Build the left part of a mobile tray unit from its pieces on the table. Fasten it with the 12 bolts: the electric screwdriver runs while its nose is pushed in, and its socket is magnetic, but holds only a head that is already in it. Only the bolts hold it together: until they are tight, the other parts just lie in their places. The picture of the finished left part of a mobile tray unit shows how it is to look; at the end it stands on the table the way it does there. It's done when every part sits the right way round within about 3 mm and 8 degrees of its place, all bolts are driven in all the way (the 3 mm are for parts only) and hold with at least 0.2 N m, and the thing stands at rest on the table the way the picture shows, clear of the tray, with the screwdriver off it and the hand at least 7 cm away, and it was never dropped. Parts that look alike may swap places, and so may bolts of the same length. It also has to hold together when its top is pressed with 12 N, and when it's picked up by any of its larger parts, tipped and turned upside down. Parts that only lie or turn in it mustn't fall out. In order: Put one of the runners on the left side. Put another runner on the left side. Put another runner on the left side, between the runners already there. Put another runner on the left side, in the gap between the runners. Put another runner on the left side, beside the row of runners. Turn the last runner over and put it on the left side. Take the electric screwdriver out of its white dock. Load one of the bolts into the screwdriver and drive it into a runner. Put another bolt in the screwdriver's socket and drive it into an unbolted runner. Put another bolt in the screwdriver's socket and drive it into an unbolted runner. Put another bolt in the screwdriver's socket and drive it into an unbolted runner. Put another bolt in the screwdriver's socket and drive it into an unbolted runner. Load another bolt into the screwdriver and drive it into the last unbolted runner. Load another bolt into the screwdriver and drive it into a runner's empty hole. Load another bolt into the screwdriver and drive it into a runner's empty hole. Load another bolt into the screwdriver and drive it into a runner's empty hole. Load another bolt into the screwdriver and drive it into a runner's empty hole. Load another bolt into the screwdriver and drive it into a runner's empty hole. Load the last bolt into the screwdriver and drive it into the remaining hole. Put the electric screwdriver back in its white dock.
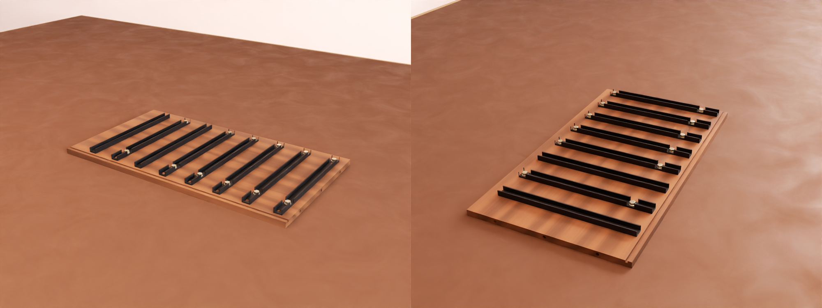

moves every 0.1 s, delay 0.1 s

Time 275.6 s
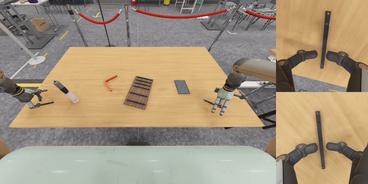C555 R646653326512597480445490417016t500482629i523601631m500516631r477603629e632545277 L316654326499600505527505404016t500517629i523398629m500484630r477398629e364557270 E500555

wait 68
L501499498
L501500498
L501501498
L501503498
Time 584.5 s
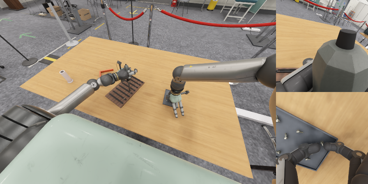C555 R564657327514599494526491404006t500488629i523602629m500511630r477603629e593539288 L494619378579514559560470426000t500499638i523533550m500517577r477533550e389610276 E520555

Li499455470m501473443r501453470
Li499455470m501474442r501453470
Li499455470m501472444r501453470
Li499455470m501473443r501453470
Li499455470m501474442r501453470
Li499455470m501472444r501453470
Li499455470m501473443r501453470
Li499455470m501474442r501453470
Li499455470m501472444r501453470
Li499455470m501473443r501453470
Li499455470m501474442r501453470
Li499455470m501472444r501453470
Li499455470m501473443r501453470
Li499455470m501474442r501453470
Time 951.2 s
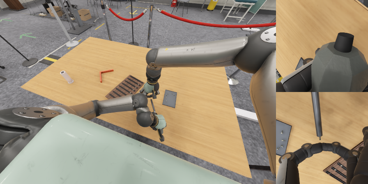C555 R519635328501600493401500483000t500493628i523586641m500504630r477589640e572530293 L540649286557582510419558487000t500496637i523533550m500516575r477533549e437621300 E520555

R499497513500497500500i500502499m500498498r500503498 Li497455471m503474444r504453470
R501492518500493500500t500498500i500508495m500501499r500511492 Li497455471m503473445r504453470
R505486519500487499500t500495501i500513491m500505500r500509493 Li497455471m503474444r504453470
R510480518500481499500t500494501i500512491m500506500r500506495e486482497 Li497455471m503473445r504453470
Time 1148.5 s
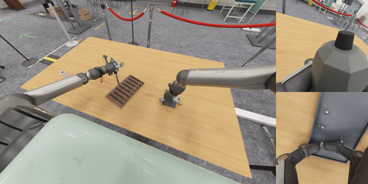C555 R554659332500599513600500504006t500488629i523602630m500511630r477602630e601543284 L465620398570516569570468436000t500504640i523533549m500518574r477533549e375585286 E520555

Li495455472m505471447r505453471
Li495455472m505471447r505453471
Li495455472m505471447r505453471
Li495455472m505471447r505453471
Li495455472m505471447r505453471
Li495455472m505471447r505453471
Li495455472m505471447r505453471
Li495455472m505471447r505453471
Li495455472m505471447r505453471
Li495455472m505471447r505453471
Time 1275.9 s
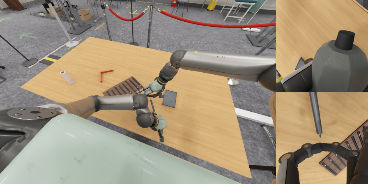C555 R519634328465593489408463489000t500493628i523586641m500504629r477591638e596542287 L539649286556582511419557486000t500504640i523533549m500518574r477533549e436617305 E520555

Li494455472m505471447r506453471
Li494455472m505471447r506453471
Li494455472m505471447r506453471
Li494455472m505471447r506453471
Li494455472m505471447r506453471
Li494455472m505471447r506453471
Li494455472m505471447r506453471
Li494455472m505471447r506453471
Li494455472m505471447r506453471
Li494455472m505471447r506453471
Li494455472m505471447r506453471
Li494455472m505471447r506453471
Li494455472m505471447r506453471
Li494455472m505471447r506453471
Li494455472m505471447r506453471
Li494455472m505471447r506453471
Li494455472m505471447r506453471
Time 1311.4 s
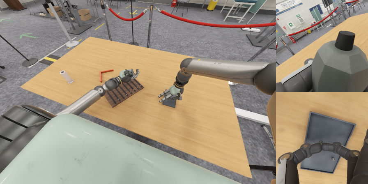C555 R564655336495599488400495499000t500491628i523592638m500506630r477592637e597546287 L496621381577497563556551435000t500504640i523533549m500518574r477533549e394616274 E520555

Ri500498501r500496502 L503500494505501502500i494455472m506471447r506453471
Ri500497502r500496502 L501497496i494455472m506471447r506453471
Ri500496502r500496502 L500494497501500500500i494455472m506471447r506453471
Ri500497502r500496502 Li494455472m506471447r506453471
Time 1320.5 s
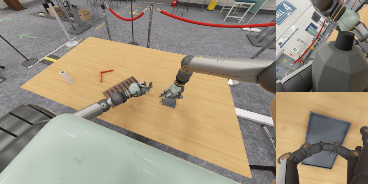C555 R563650336495599488400495499000t500491628i523582643m500506630r477582643e597543286 L520614339588491546531584456000t500504640i523533549m500518574r477533549e392617264 E520555

R482466501500498499500 L529513443515508509500i494455472m506471447r506453471
R476462501499497499500 L527515444515509508500i494455472m506471447r506453471
R470463501499497499500e476478507 L526518445515509508500i494455472m506471447r506453471
R465469501499497499500 L525520447515508509500i494455472m506471447r506453471
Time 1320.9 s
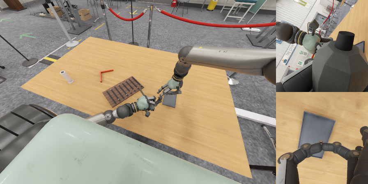C555 R555637336496599487400496496000t500491628i523582643m500506630r477582643e593535288 L533620314594493533517595474000t500504640i523533549m500518574r477533549e395621259 E520555

R460474500499496498500e464478509 L523520450514508509500i494455472m506471447r506453471
R458481498499496498500 L518518457512507507500i494455472m506471447r506453471
R456490497499496499500 L513515467510506506500i494455472m506471447r506453471
R456503496498496499500 L510511477507504505500i494455472m506471447r506453471
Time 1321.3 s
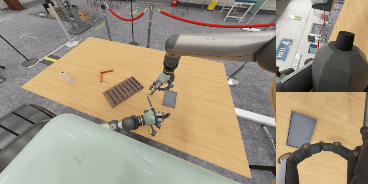C555 R538626337500599486400498490000t500491628i523582643m500506630r477582643e580527291 L543629293598497522504600493000t500504640i523533549m500518574r477533549e400624255 E520555

R462512494499496499500e465508508 L506505489i494455472m506471447r506453471
R469517490500497499500 L502502495i494455472m506471447r506453471
R480515487500498500500 L500499498501501501500i494455472m506471447r506453471
R490512485 Li494455472m506471447r506453471
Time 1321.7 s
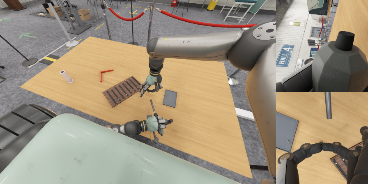C555 R522629334503599484401500485000t500491628i523582643m500506630r477582643e566529294 L546632287598500519501600499000t500504640i523533549m500518574r477533549e402625254 E520555

R497509486500499500500 Li494455472m506471447r506453471
R501503489 Li494455472m506471447r506453471
R502500492 Li494455472m506471447r506453471
Li494455472m506471447r506453471
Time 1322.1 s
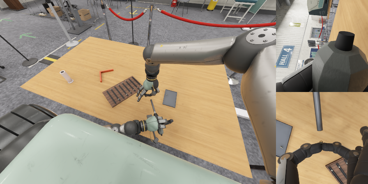C555 R519633329503599484401500483000t500491628i523582643m500506630r477582643e567531295 L546632287598500518500600500000t500504640i523533549m500518574r477533549e402625255 E520555

Li494455472m506471447r506453471
Li494455472m506471447r506453471
Li494455472m506471447r506453471
Li494455472m506471447r506453471
Li494455472m506471447r506453471
Li494455472m506471447r506453471
Li494455472m506471447r506453471
Li494455472m506471447r506453471
Li494455472m506471447r506453471
Li494455472m506471447r506453471
Li494455472m506471447r506453471
Li494455472m506471447r506453471
Li494455472m506471447r506453471
Li494455472m506471447r506453471
Li494455472m506471447r506453471
Li494455472m506471447r506453471
Li494455472m506471447r506453471
Li494455472m506471447r506453471
Li494455472m506471447r506453471
Li494455472m506471447r506453471
Li494455472m506471447r506453471
Li494455472m506471447r506453471
Li494455472m506471447r506453471
Li494455472m506471447r506453471
Li494455472m506471447r506453471
Li494455472m506471447r506453471
Li494455472m506471447r506453471
Li494455472m506471447r506453471
Li494455472m506471447r506453471
Li494455472m506471447r506453471
Li494455472m506471447r506453471
Li494455472m506471447r506453471
Li494455472m506471447r506453471
Li494455472m506471447r506453471
Li494455472m506471447r506453471
Li494455472m506471447r506453471
Li494455472m506471447r506453471
Li494455472m506471447r506453471
Li494455472m506471447r506453471
Li494455472m506471447r506453471
Li494455472m506471447r506453471
Li494455472m506471447r506453471
Li494455472m506471447r506453471
Li494455472m506471447r506453471
Li494455472m506471447r506453471
Li494455472m506471447r506453471
R501498498499501503500m500498500 Li494455472m506471447r506453471
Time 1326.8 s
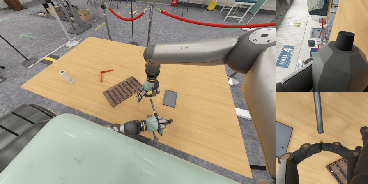C555 R519634328503599484401500483000t500491628i523582643m500506630r477582643e568531294 L546632287598500518500600500000t500504640i523533549m500518574r477533549e402625255 E520555

R501498496499502507500i500501500r500501499 Li494455472m506471447r506453471
R502498493498503512500r500502499 Li494455472m506471447r506453471
R502498492496504516500i500502499 Li494455472m506471447r506453471
R503498493496503515500r500502499 Li494455472m506471447r506453471
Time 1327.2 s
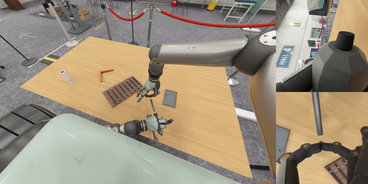C555 R519633327493598482401490486000t500491628i523584643m500506630r477583643e576533293 L546632287598500518500600500000t500504640i523533549m500518574r477533549e402625255 E520555

R502498494498502511500 Li494455472m506471447r506453471
R501498495499502506500i500501499r500501499 Li494455472m506471447r506453471
R500499495i500501499r500501499 Li494455472m506471447r506453471
R500500496500500501500 Li494455472m506471447r506453471
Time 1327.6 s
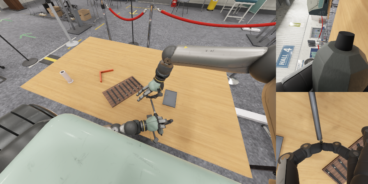C555 R519633325476595479404474491000t500491628i523585642m500506630r477585642e587537291 L546632287598500518500600500000t500504640i523533549m500518574r477533549e401625255 E520555

R501501497r500501500 Li494455472m506471447r506453471
R501502498i500501500r500501500 Li494455472m506471447r506453471
R501502498502500500500 Li494455472m506471447r506453471
R501502498504500500500 L500501500500500506500i494455472m506471447r506453471
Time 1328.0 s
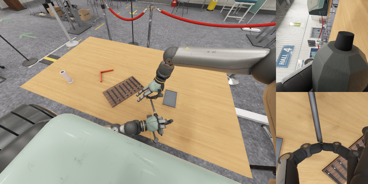C555 R519633324475594479404473491000t500491628i523586641m500506630r477586641e588537290 L546632287598499518501600500000t500504640i523533549m500518574r477533549e401625255 E520555

R501501497506500501500 L501504500499500511500i494455472m506471447r506453471
R500500496508500502500 L500506500499500515500i494455472m506471447r506453471
R501499496510500502500 L500509499499500519500i494455472m506471447r506453471
R501499497507500501500 L499509499498500520500i494455472m506471447r506453471
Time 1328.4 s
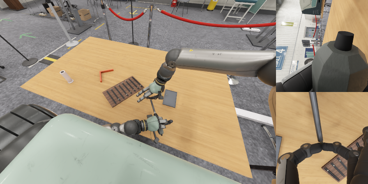C555 R520634324474595485405472489000t500491628i523586641m500506630r477586641e593538288 L546634287598509518491600497000t500504640i523533549m500518574r477533549e402625256 E520555

L499508499498501521500i494455472m506471447r506453471
R500500498 L497509499498501521500i494455472m506471447r506453471
L497509499498501521500i494455472m506471447r506453471
L496509498498501521500i494455472m506471447r506453471
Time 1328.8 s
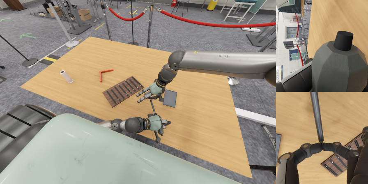C555 R520633324473596493405472487000t500491628i523586641m500506630r477586641e595538287 L545639287591539517462592492000t500504640i523533549m500518574r477533549e405626261 E520555

R500500497 L496508498498501521500i494455472m506471447r506453471
L495508498498502521500i494455472m506471447r506453471e529500542
L495507498498502519500i494455472m506471447r506452471e535496552
L495508498498502518500i494455472m506471447r506452471e545493559
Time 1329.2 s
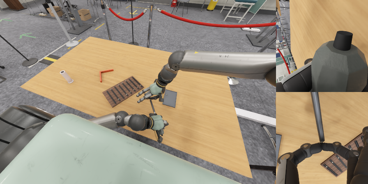C555 R520634324473596493405472487000t500491628i523586641m500506630r477586641e596538287 L543644286577563514438578488000t500504640i523533549m500518574r477533549e413628272 E520555

L494508498498502518500i494455472m506471447r506452471e555490561
L493507499499502517500i494455472m506471447r506452471e561480565
R500500499 L494507502500502514500i494455472m506471447r506452471e547480552
R500499500 Li494455472m506471447r506452471
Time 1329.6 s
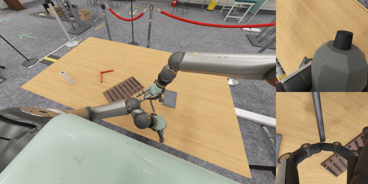C555 R520634323473596493405472487000t500491628i523586641m500506630r477586641e596538287 L540647285562578511424563485000t500504640i523533549m500518574r477533549e430623294 E520555

R498499502 Li494455472m506471447r506452471
R497499505 Li494455472m506471447r506452471
R498499508501500500500 Li494455472m506471447r506452471
R498500510 Li494455472m506471447r506452471
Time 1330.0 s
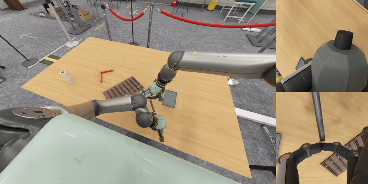C555 R519634325473596493405472487000t500491628i523586641m500506630r477586641e594538287 L539649286557581511420558486000t500504640i523533549m500518574r477533549e436620300 E520555

R499500507t500502500m500497498 Li494455472m506471447r506452471
Li494455472m506471447r506452471
Rm500497498 Li494455472m506471447r506452471
Rm500497498 Li494455472m506471447r506452471
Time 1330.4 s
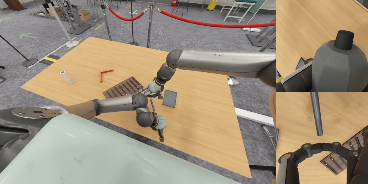C555 R519634328473596493405472486000t500493628i523586641m500505630r477586641e593538288 L539649286557582510419558487000t500504640i523533549m500518574r477533549e437620301 E520555

Li494455472m506471447r506452471
R500499500 Li494455472m506471447r506452471
Li494455472m506471447r506452471
Li494455472m506471447r506452471
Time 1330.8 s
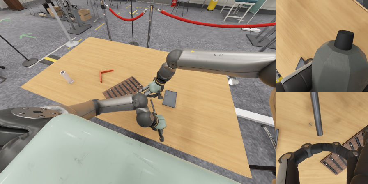C555 R519634328473596493405472486000t500493628i523586641m500505630r477586641e593538288 L539649286556582510419557487000t500504640i523533549m500518574r477533549e437620301 E520555

Li494455472m506471447r506452471
Li494455472m506471447r506452471
Li494455472m506471447r506452471
Li494455472m506471447r506452471
Li494455472m506471447r506452471
Li494455472m506471447r506452471
Li494455472m506471447r506452471
Li494455472m506471447r506452471
Li494455472m506471447r506452471
Li494455472m506471447r506452471
Li494455472m506471447r506452471
Li494455472m506471447r506452471
Li494455472m506471447r506452471
Li494455472m506471447r506452471
Li494455472m506471447r506452471
Li494455472m506471447r506452471
Li494455472m506471447r506452471
Li494455472m506471447r506452471
Li494455472m506471447r506452471
Li494455472m506471447r506452471
Li494455472m506471447r506452471
Li494455472m506471447r506452471
Li494455472m506471447r506452471
Li494455472m506471447r506452471
Li494455472m506471447r506452471
Li494455472m506471447r506452471
Li494455472m506471447r506452471
Li494455472m506471447r506452471
Li494455472m506471447r506452471
Li494455472m506471447r506452471
Li494455472m506471447r506452471
Li494455472m506471447r506452471
Li494455472m506471447r506452471
Li494455472m506471447r506452471
Li494455472m506471447r506452471
Li494455472m506471447r506452471
Li494455472m506471447r506452471
Li494455472m506471447r506452471
Li494455472m506471447r506452471
Li494455472m506471447r506452471
Li494455472m506471447r506452471
Li494455472m506471447r506452471
Li494455472m506471447r506452471
Li494455472m506471447r506452471
Li494455472m506471447r506452471
Li494455472m506471447r506452471
Li494455472m506471447r506452471
Li494455472m506471447r506452471
Li494455472m506471447r506452471
Li494455472m506471447r506452471
Li494455472m506471447r506452471
Li494455472m506471447r506452471
Li494455472m506471447r506452471
Li494455472m506471447r506452471
Li494455472m506471447r506452471
Li494455472m506471447r506452471
Li494455472m506471447r506452471
Li494455472m506471447r506452471
Li494455472m506471447r506452471
Li494455472m506471447r506452471
Li494455472m506471447r506452471
Li494455472m506471447r506452471
Li494455472m506471447r506452471
Li494455472m506471447r506452471
Li494455472m506471447r506452471
Li494455472m506471447r506452471
Li494455472m506471447r506452471
Li494455472m506471447r506452471
Li494455472m506471447r506452471
Li494455472m506471447r506452471
Li494455472m506471447r506452471
Li494455472m506471447r506452471
Li494455472m506471447r506452471
Li494455472m506471447r506452471
Li494455472m506471447r506452471
Li494455472m506471447r506452471
Li494455472m506471447r506452471
Li494455472m506471447r506452471
Li494455472m506471447r506452471
R500499500 Li494455472m506471447r506452471
R499498506 Li494455472m506471447r506452471
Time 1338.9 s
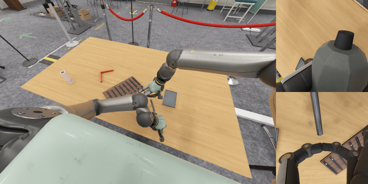C555 R519634328473596493405472486000t500493628i523586641m500505630r477586641e593538288 L539649286556582510419557487000t500504640i523533549m500518574r477533549e437620301 E520555

R498496512500499500500i500501499r500501499 Li494455472m506471447r506452471
R501492517500497499500t500499500i500506496m500500499r500506496 Li494455472m506471447r506452471
R506486521500495498500t500496501i500513491m500504500r500512492 Li494455472m506471447r506452471
R515480522501491496500t500494501i500513491m500506500r500515489e481479503 Li494455472m506471447r506452471
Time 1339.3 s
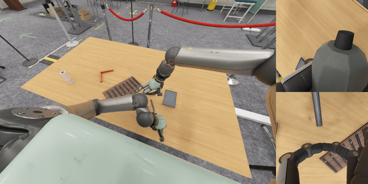C555 R519633333473596493405472485000t500493628i523588640m500505630r477588640e589537290 L539649286556582510419557487000t500504640i523533549m500518574r477533549e437620301 E520555

R525479520501486495500i500511492r500510492 Li494455472m506471447r506452471
R534486517501481493500r500506495 Li494455472m506471447r506452471
R540496514501479492500 Li494455472m506471447r506452471
R542508512501478492500 Li494455472m506471447r506452471
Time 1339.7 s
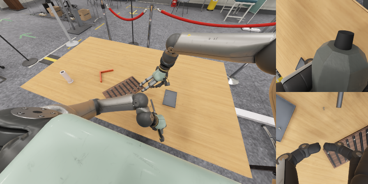C555 R529625342482598489408479465005t500488629i523601630m500511630r477601630e581528290 L539648286557582510419557487000t500504640i523533549m500518574r477533549e438620301 E520555

R540520511501478492500i500502498 Li494455472m506471447r506452471
R537530509501480492500 Li494455472m506471447r506452471
R532535507501484494500e492525508 Li494455472m506471447r506452471
R525539505501487495500e498536508 Li494455472m506471447r506452471
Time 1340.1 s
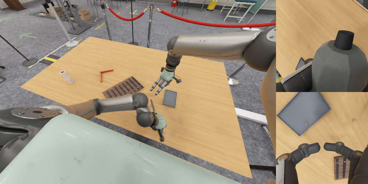C555 R545631347496599487420489441006t500487629i523601631m500511630r477603629e575528292 L539648286556582510419557487000t500504640i523533549m500518574r477533549e438620301 E520555

R519539502501490496500e499539506 Li494455472m506471447r506452471
R512533500501494497500 Li494455472m506471447r506452471e499500501
R507524500501497498500e498524502 Li494455472m506471447r506452471e497502496
R503514499 Li494455472m506471447r506452471e495501492
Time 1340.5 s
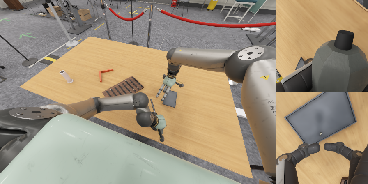C555 R556648349505599487432494427006t500487629i523601631m500511630r477603629e574542295 L539648286556582511419557487000t500504640i523533549m500518574r477533549e438618303 E520555

R501509497 Li494455472m506471447r506452471e495502492
Li494455472m506471447r506452471e495502492
Li494455472m506471447r506452471e495502492
Li494455472m506471447r506452471e495502492
